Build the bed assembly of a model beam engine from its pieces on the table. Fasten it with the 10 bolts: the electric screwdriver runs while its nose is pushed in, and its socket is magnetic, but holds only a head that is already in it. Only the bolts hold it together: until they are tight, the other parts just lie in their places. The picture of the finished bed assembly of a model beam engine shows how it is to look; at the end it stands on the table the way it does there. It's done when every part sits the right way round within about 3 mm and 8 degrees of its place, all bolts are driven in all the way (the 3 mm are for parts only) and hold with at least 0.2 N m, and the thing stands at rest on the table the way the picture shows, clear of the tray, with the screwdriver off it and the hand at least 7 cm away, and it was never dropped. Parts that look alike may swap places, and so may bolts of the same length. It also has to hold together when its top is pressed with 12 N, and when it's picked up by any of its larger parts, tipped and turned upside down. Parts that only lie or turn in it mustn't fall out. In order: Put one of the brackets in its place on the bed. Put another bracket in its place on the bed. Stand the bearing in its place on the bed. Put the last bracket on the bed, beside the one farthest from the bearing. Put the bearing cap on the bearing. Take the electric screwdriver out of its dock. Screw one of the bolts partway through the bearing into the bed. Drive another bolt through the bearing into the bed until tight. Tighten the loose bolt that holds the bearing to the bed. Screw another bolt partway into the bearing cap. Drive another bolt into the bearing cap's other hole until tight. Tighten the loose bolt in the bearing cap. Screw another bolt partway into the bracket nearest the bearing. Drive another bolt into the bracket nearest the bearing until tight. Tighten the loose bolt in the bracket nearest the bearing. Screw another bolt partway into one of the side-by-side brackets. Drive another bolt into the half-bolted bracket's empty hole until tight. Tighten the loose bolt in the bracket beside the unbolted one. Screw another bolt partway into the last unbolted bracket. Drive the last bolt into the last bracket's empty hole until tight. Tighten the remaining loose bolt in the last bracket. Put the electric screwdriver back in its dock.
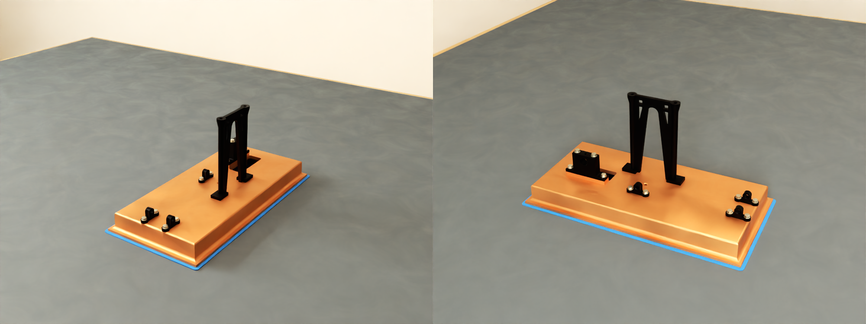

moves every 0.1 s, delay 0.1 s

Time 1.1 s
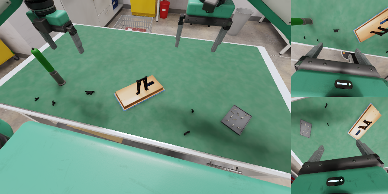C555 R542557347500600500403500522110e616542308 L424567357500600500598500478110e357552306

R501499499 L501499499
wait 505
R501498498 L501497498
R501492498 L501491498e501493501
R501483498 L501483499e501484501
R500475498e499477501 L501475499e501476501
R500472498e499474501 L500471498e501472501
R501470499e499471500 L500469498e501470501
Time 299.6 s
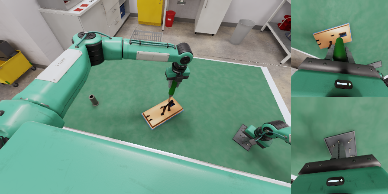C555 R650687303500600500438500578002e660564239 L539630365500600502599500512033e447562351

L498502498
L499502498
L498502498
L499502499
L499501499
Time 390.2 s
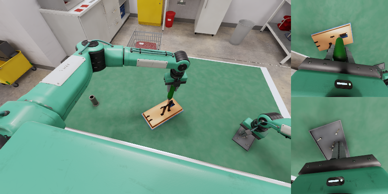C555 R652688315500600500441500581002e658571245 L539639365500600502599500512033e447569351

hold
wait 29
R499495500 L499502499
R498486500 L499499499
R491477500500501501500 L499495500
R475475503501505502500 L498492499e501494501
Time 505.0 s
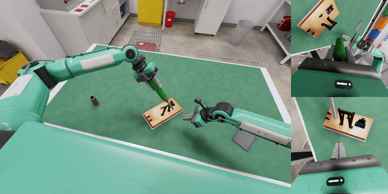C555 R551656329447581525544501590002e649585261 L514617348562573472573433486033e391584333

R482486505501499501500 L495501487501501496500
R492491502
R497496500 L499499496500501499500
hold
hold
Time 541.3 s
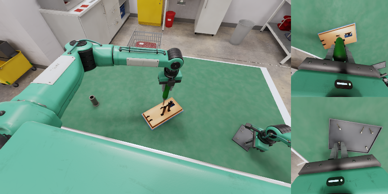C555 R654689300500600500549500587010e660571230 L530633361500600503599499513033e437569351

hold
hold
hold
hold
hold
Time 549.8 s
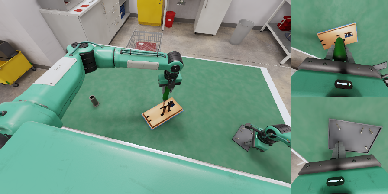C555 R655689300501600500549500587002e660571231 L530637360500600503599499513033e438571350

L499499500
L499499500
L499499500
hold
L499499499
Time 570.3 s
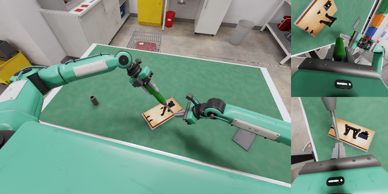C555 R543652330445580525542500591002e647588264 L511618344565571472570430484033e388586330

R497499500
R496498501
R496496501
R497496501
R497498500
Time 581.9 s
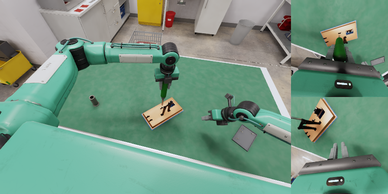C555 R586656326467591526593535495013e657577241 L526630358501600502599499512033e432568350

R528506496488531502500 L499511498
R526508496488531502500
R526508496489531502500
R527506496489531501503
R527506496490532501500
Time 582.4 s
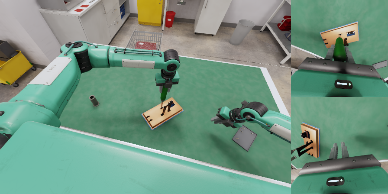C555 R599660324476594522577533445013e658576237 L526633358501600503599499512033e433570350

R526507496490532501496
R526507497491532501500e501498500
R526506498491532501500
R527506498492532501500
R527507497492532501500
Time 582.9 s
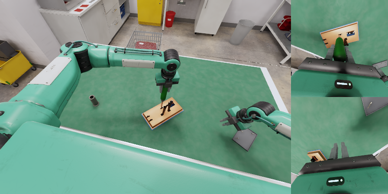C555 R615663323485598517527520406012e659575235 L526633358501600503599499512033e433570350

R529507496492532500500 L499498499
R529506496492532500503
R530507496493532499500
R531509495493533499495
R532509494494533499500
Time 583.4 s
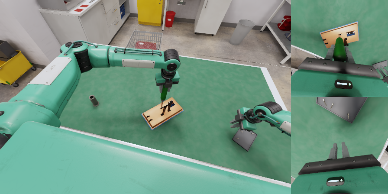C555 R631668322493599509469507405011e659576234 L526633358501600503599499512033e433570350

R534509494494533499500
R537510494495532498500e499501505
R540513494495532498500
R537517494495529498500
R532523494496525498500
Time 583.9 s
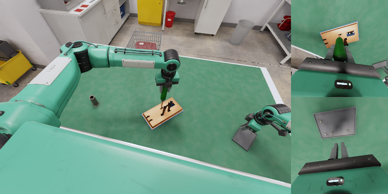C555 R651676319498600501422499437011e658578235 L526633358501600503599499512033e433570350

R520523497498515498500
R508520498
R499513499500501499500
hold
hold
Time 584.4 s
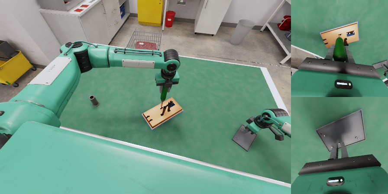C555 R656685318500600499414500448011e656582238 L526633358501600503599499512033e433570350

hold
hold
hold
hold
hold
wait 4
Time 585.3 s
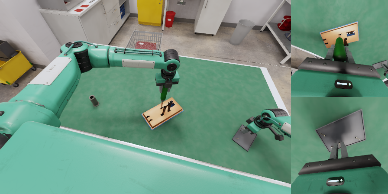C555 R656684319500600500414500448011e656582238 L526633358501600503599499512033e433570350

hold
hold
hold
hold
hold
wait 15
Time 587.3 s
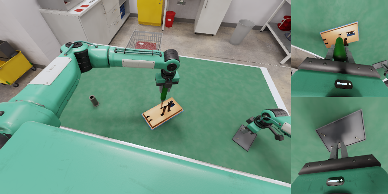C555 R656684319500600500414500448011e656582238 L526633358501600503599499512033e433570350

hold
hold
hold
hold
hold
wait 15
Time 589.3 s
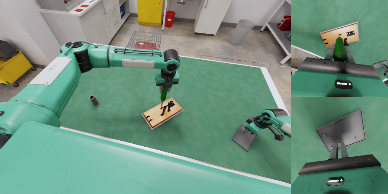C555 R656684319500600500414500448011e656582238 L526633358501600503599499512033e433570350

hold
hold
hold
hold
hold
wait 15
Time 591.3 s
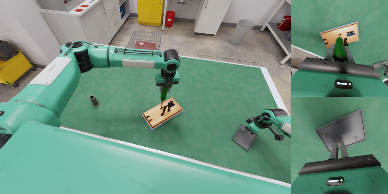C555 R656684319500600500414500448011e656582238 L526633358501600503599499512033e433570350

hold
hold
hold
hold
hold
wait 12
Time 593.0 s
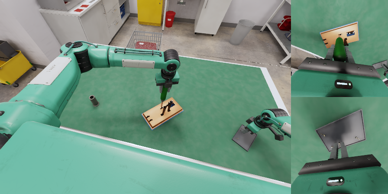C555 R656684319500600500414500448011e656582238 L526633358501600503599499512033e433570350

hold
hold
hold
hold
hold
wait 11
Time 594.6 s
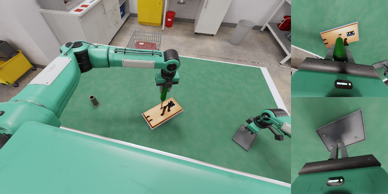C555 R656684319500600500414500448011e656582238 L526633358501600503599499512033e433570350

hold
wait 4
R499500500
R499501501
R499502502
R500502502
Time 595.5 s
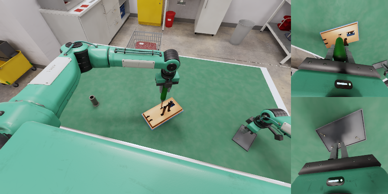C555 R656685319500600500415500448011e656582239 L526633358501600503599499512033e433570350

R499502501501500500500
R498502501
R498502501
R499503501
R499503500
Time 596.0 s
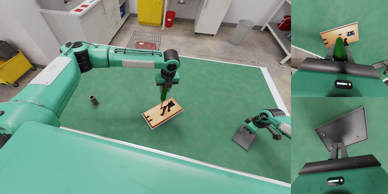C555 R656687320500600500415500448011e655584240 L526633358501600503599499512033e433570350

hold
R500500499
R500500499
hold
R498499499
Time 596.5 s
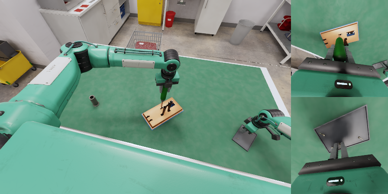C555 R656688320500600500414500448011e655584240 L526633358501600503599499512033e433570350

R498500499
hold
R499500500
hold
R499498499
hold
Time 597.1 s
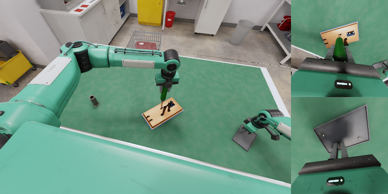C555 R656689320500600500414500448011e655585240 L526633358501600503599499512033e433570350

hold
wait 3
R499499500
hold
R499499499500501500490
hold
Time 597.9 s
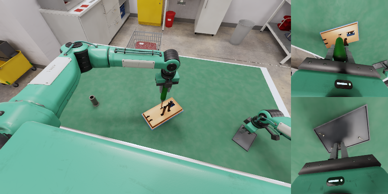C555 R656689320500600500414500449006e655585240 L526633358501600503599499512033e433570350

R499499499500500500500
R499499499
hold
hold
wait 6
R499498498
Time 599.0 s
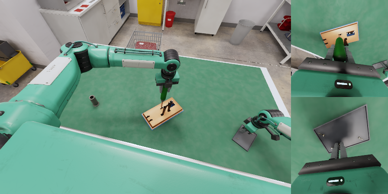C555 R656689320500600500414500449006e655585240 L526633358501600503599499512033e433570350

R499498497
R499498496
R500498495
R500498495
R500499496
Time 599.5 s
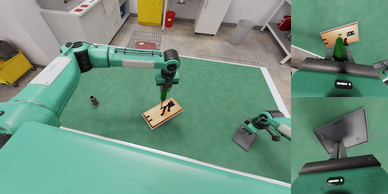C555 R656689318500600500414500448006e656584239 L526633358501600503599499512033e433570350

R499500497
R500500498500500500514
R500500498500500500504
hold
R498500500
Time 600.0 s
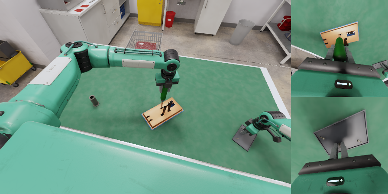C555 R657689318500600500414500449010e656584238 L526633358501600503599499512033e433570350

R497500501
R496500503
R496499504
R495499505
R497499505
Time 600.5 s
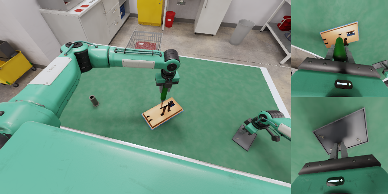C555 R656689319500600500414500449010e655584240 L526633358501600503599499512033e433570350

R497499504
R498498502
hold
hold
hold
hold
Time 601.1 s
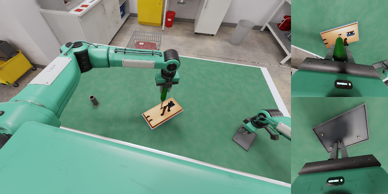C555 R655689320500600500414500449010e655585240 L526633358501600503599499512033e433570350

hold
hold
hold
hold
hold
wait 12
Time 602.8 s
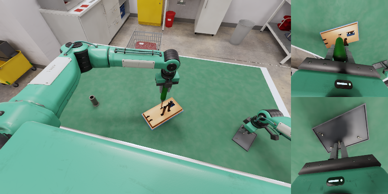C555 R655689320500600500414500449010e655585240 L526633358501600503599499512033e433570350

hold
hold
hold
hold
hold
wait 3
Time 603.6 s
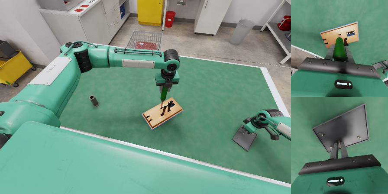C555 R655689320500600500414500449010e655585240 L526633358501600503599499512033e433570350

hold
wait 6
R499499498
R499500497
R499500497
R500500497
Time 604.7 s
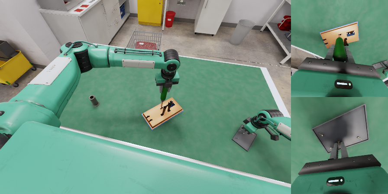C555 R655689320500600500414500448010e655585240 L526633358501600503599499512033e433570350

hold
R500500497500500500490
hold
hold
hold
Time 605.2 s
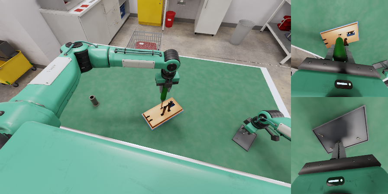C555 R655689320500600500414500448002e655584240 L527633358501600503599499512033e433570350

hold
hold
hold
hold
hold
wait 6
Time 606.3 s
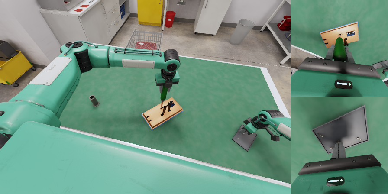C555 R655689319500600500414500448002e655584240 L526633358501600503599499512033e433570350

hold
hold
hold
hold
hold
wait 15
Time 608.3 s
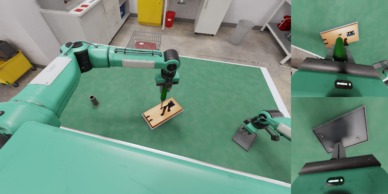C555 R655689319500600500414500448002e655584240 L526633358501600503599499512033e433570350

hold
hold
hold
hold
hold
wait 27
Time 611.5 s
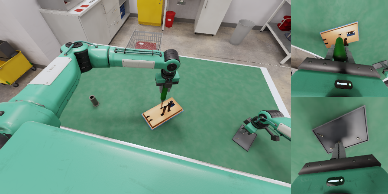C555 R655689319500600500414500448002e655584240 L526633358501600503599499512033e433570350

hold
hold
hold
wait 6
L498499499
L499500499500500501500
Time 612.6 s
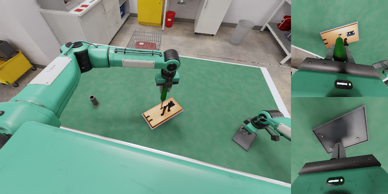C555 R655689319500600500414500448002e655584240 L526633358501600503599499512033e433570350

L499501499
L500502498
L498503498
L498502499
hold
